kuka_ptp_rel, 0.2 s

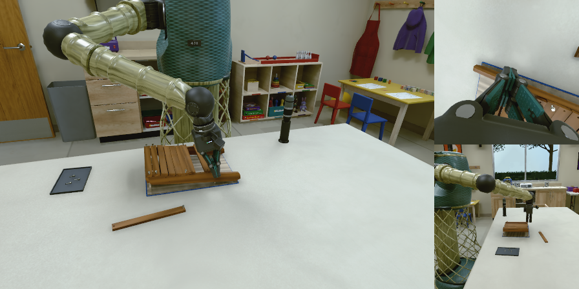R joints 82 24 77 90 90 64 -126, 747 59 69, -5 21 -98, 18 -96 -21, 0. Torso joints 723. Base. Camera 1463 4 517, -89 8 -45, 8 100 2

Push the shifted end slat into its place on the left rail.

GRIP(0.5)
